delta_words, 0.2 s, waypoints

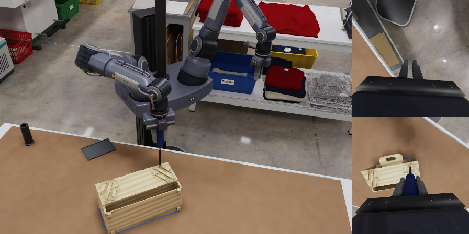R -47 876 984, 0 100 0, 95 0 33, 30. L 417 874 1445, -1 100 0, 67 1 74, 11. Base. Camera 1186, 1 62 79, 100 -2 0

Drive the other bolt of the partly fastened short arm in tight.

R right 3 up 6 tipaway 0 close 29 L left 1 tipright 1 B500500500
